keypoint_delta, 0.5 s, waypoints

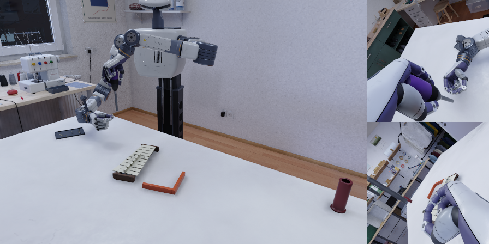R -339 478 1206, 100 -4 -1, -1 0 -100, 0, tips 18 40 106, 19 52 108, 7 45 63, -10 43 56, -22 41 51. L -319 295 1195, 1 100 1, 97 -2 22, 27, tips 14 -23 124, 24 -65 125, 6 -65 125, -10 -44 56, -22 -42 51. Base. Camera 617, 0 38 93, 100 -1 0

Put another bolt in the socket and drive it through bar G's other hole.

R525510496498471501498471501t503518488i504484487m500500500r501500501l500500500 L497498506486500495514499506t503465487i498515495m500515493r500500500l500500501 B500500500
